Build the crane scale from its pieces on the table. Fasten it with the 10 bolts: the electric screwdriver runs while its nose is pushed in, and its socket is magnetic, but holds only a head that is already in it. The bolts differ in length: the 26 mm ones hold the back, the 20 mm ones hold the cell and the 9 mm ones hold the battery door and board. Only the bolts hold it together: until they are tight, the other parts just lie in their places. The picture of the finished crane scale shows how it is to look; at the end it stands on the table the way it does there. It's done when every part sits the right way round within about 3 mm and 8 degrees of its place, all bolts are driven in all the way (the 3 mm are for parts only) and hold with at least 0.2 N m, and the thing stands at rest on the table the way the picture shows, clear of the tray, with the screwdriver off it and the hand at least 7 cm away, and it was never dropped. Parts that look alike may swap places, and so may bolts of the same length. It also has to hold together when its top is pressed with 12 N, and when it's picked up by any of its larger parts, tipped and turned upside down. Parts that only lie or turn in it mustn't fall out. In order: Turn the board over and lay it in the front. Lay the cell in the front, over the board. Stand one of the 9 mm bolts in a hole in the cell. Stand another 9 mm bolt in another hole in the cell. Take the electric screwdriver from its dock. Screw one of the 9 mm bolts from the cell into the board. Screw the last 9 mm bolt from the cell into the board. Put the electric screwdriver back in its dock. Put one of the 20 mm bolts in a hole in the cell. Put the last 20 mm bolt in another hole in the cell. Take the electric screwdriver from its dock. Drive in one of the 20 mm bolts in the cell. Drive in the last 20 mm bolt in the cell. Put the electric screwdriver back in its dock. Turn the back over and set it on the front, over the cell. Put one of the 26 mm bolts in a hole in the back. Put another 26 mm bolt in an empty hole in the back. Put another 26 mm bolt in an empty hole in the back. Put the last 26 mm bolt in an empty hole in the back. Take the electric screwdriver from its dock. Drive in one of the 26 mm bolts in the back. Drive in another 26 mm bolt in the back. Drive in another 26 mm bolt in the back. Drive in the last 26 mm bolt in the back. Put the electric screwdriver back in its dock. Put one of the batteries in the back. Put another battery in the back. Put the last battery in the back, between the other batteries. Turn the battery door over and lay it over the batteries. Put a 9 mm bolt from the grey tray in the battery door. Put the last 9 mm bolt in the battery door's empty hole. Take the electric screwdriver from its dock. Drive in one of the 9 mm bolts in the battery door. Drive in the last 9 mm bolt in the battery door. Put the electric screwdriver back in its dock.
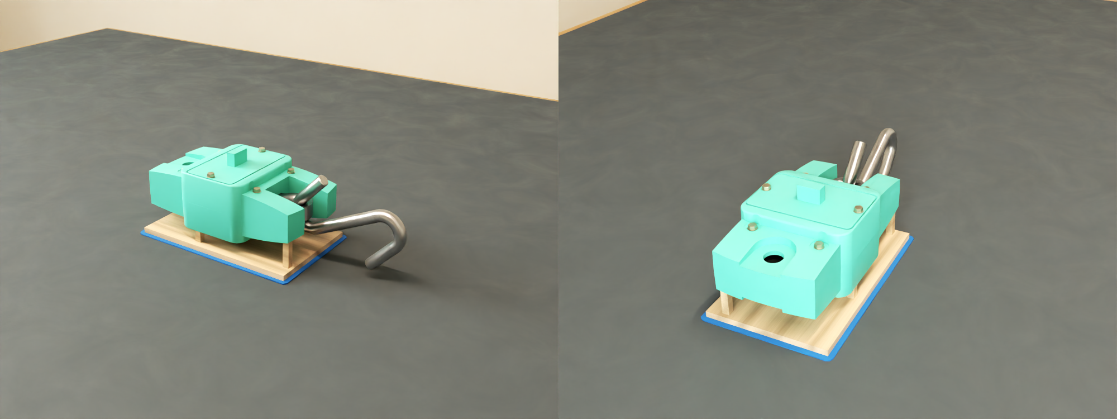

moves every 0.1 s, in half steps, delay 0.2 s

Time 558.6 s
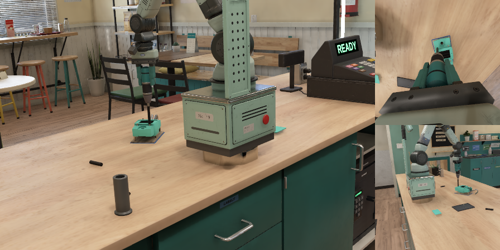C515 R460581715500600500403500524036e501461680

R499500497
R499502497
hold
R500504500
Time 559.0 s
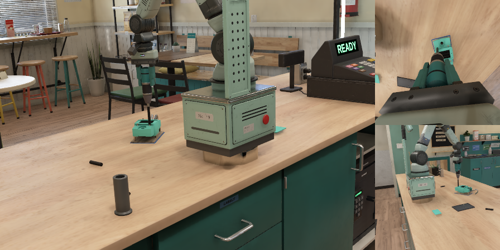C515 R460582715500600500403500525036e501461680

R502506501
R500506500
R500506500
R500506500
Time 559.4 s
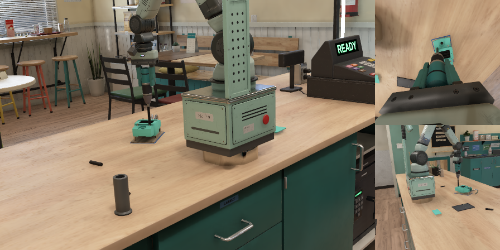C515 R460582715500600500403500525036e501462681

R500506500
R500506500
hold
hold
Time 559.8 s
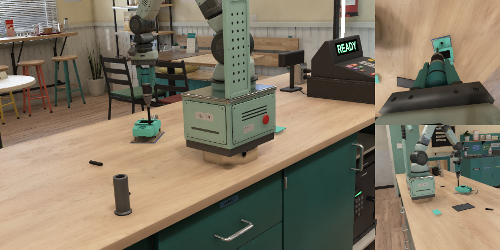C515 R460583715500600500403500525036e500462681

hold
hold
R500506500
hold
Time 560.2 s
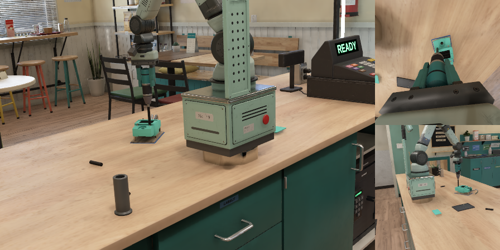C515 R460583715500600500403500524036e500462681

R500506500
hold
hold
hold
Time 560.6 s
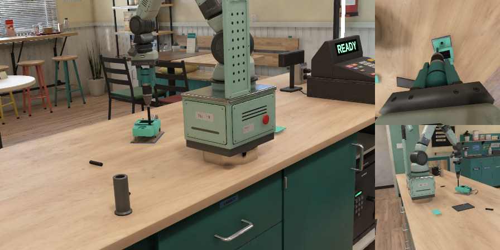C515 R460583715500600500403500524036e500462681

hold
hold
R500506500
hold
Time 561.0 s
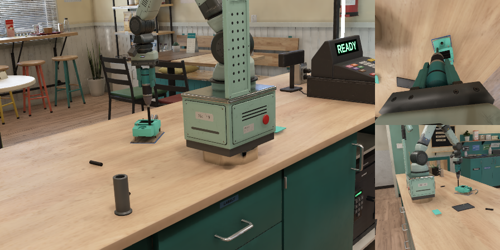C515 R460583715500600500403500525036e500462681

hold
R500506500
hold
hold
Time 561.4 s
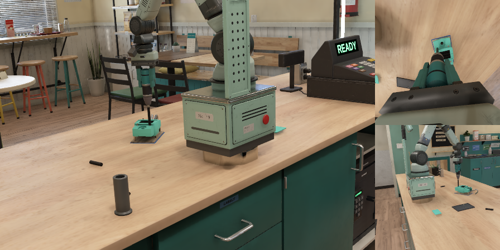C515 R460583715500600500403500524036e500462681

hold
hold
hold
R500506500
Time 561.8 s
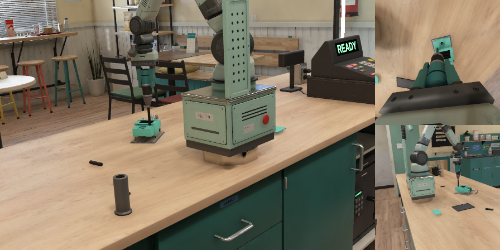C515 R460583715500600500403500524036e500462681

hold
hold
hold
hold
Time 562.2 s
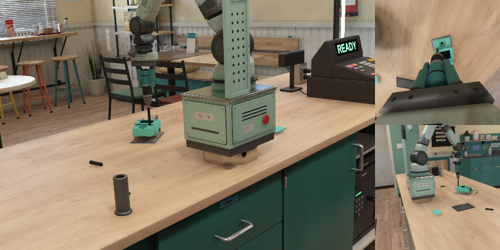C515 R460584715500600500403500524036e500462681

R500506500
hold
hold
hold
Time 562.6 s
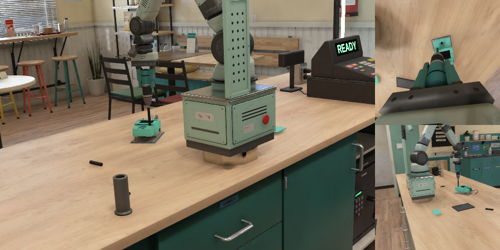C515 R460584715500600500403500524036e499462681

hold
hold
R501506498
hold
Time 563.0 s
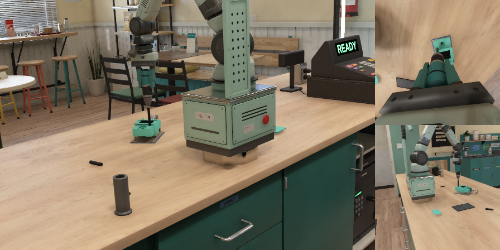C515 R460584715500600500403500524036e499462681

R500506500
hold
hold
hold
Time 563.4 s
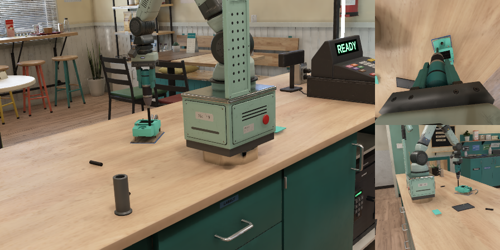C515 R460584715500600500403500524036e499462681

R501506498
hold
hold
R500506500
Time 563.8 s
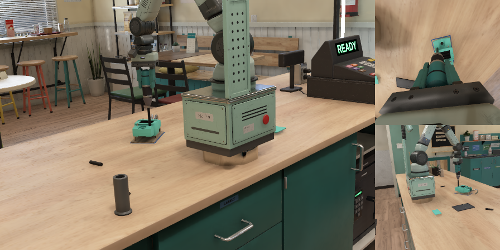C515 R460584715500600500403500525036e499462681

hold
hold
R500506500
hold
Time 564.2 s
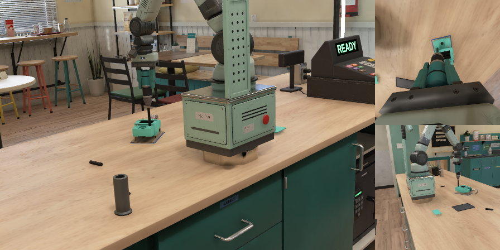C515 R460584715500600500403500524036e499463682

hold
hold
hold
R500508500
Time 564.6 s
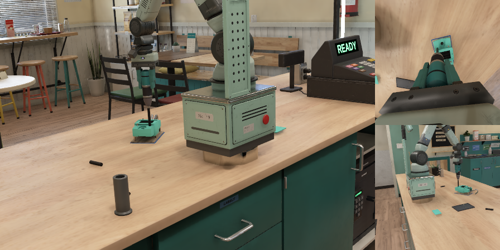C515 R460584715500600500403500524036e499463682

hold
hold
hold
hold
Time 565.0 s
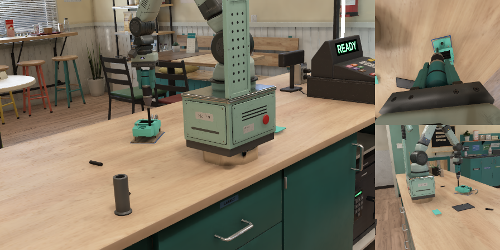C515 R460584715501600500403500524036e499463682

hold
hold
hold
R502500501
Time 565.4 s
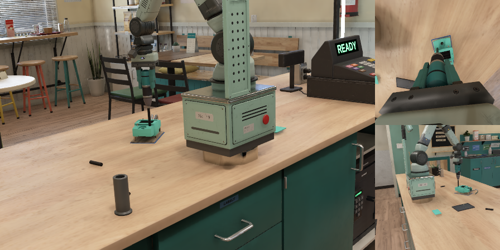C515 R460584715501600500403500524036e499463682

R502484501
R502480501
hold
hold
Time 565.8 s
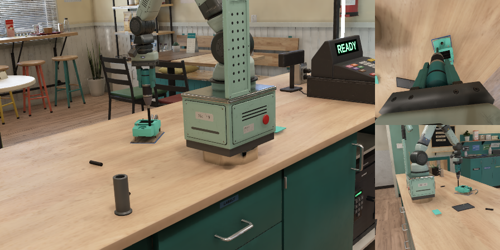C515 R460583715500600500403500524036e500462681

hold
hold
R500496500
hold
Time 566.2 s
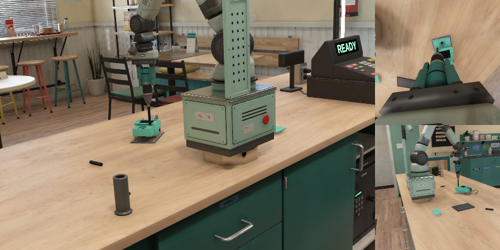C515 R460582716500600500403500525036e501461681

hold
R500490500
R499480502
R491472518
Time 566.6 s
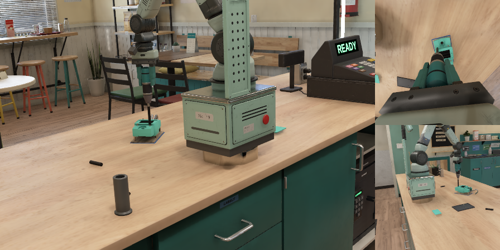C515 R460582716500600500403500525036e501461681

R482470538
R478478556
R474490565
R474500565
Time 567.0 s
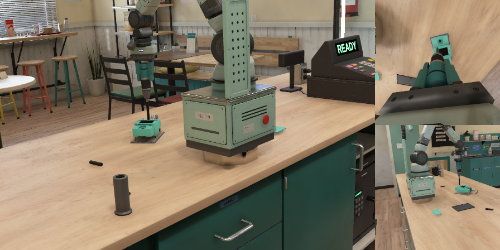C515 R458577720500600500403500524036e502461681

R479504558
R484508543
R488514532
R494514517
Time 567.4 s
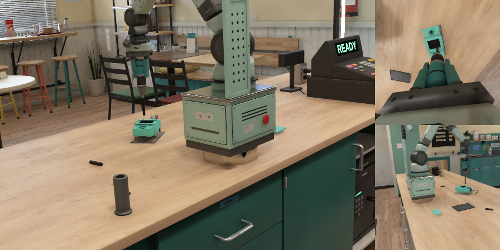C515 R453577733500600500403500525036e497466688

R498510506
R500506500
hold
hold
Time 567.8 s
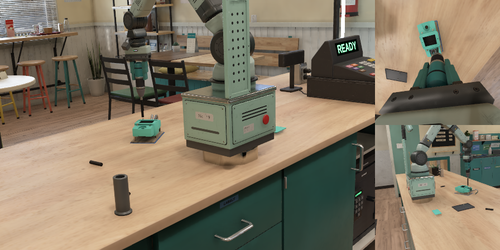C515 R452579737500600500403500525036e494469691

hold
hold
hold
hold
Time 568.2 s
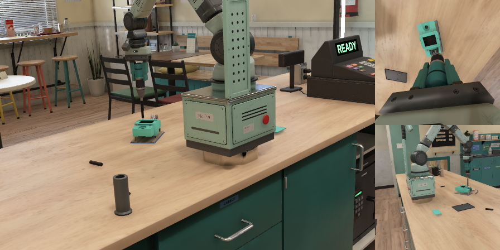C515 R452580737500600500403500525036e494469692

hold
hold
hold
hold
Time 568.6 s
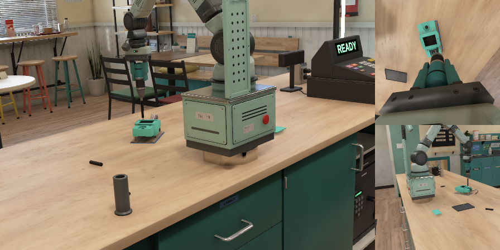C515 R452580737500600500403500525036e494469691

hold
hold
hold
hold
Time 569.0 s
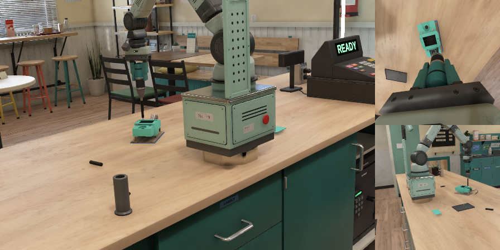C515 R452580737500600500403500525036e494469691

hold
hold
hold
hold
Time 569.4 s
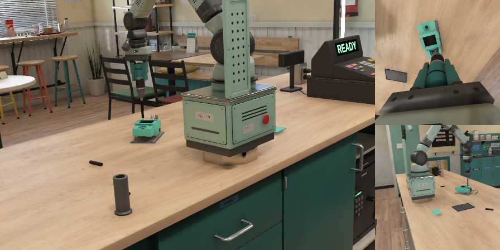C515 R452580737500600500403500524036e494469691

hold
R500500500
R499502502
R497504501
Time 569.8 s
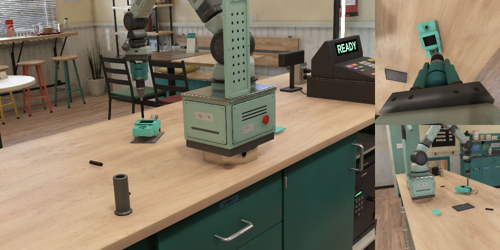C515 R452580737500600500403500524036e494469691

R498502499
hold
R503500497
hold
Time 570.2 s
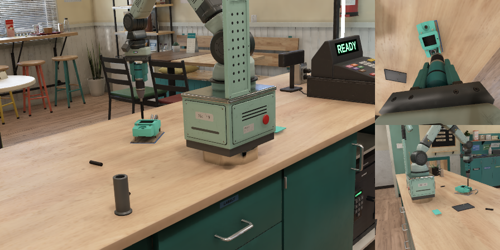C515 R451581737500600500403500525036e494469692

R503500499
R502498501
R501498503
hold
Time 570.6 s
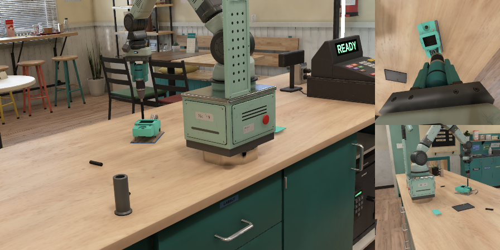C515 R452581737500600500403500525036e494469692

R497498501
hold
R496500499
hold
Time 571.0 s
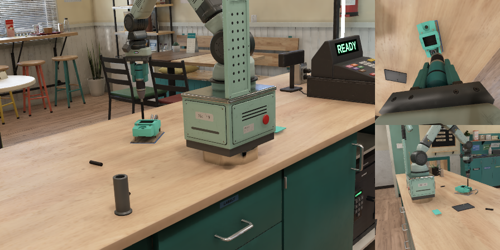C515 R452581737500600500403500525036e494469692

R501502498
R502504501
hold
R500506500
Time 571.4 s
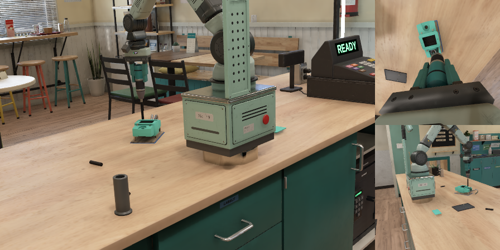C515 R451582737500600500403500524036e493469692

R500506500
R500506500
R500506500
hold
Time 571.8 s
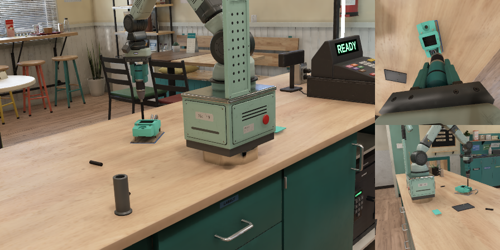C515 R452582737500600500403500524036e493469692

R500506500
hold
hold
hold
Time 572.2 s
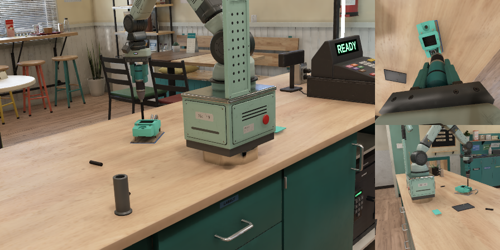C515 R452582737500600500403500524036e493470692

R501506498
hold
hold
hold
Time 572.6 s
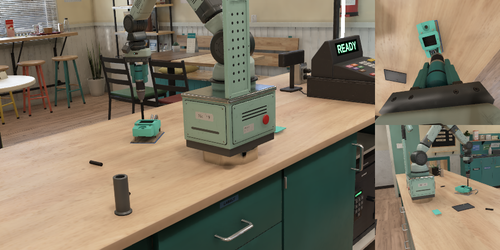C515 R452582737500600500403500525036e493470692

R502506501
hold
hold
R501506498
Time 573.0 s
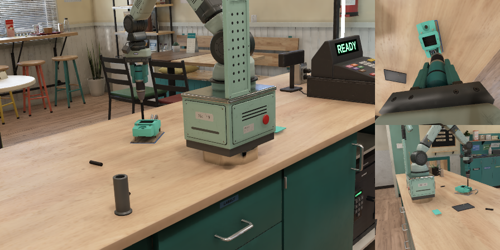C515 R452583737500600500403500524036e493470692

hold
hold
hold
hold
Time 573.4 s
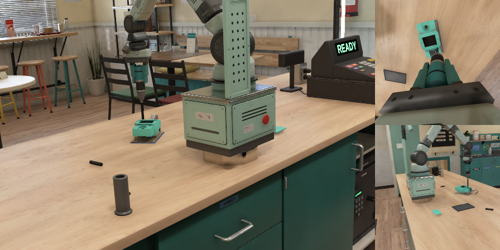C515 R452583737500600500403500524036e493470692

R500506500
hold
hold
R500508500
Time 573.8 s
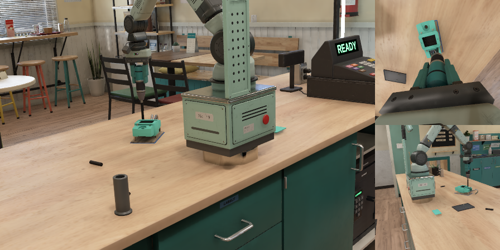C515 R452583737500600500403500524036e493470692

R500506500
hold
hold
hold
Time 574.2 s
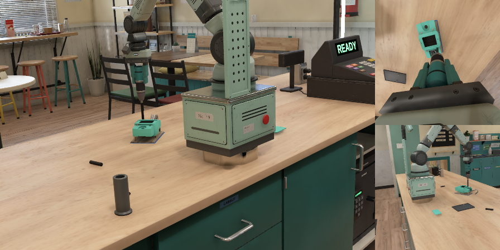C515 R452583737500600500403500524036e493470693

R502506501
hold
hold
hold
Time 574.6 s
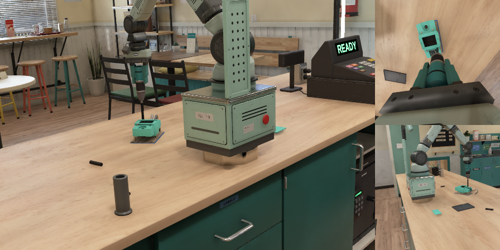C515 R452583737500600500403500524036e493470693

R500506500
R501508498
R501506498
hold
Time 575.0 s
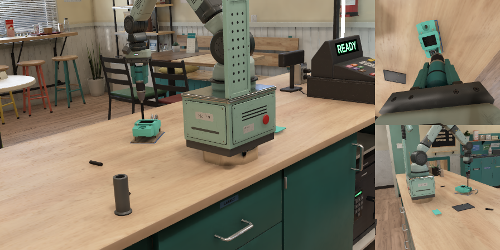C515 R452583737500600500403500524036e493470693

hold
R500506500
R500506500
hold
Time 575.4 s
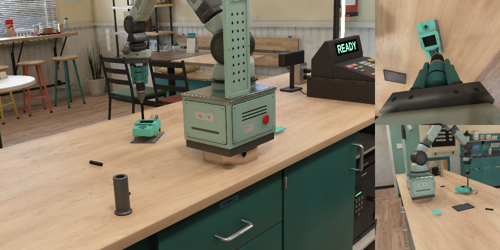C515 R452584737500600500403500524036e493470692

hold
R501506498
hold
hold
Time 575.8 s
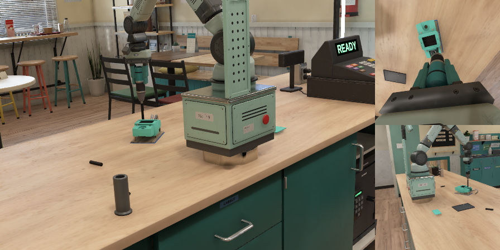C515 R452584737500600500403500524036e493470693

R501506498
hold
hold
R500508500
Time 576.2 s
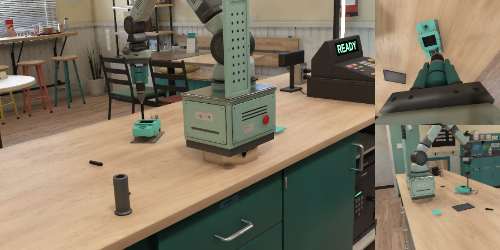C515 R452584737500600500403500525036e493470693

hold
hold
hold
hold
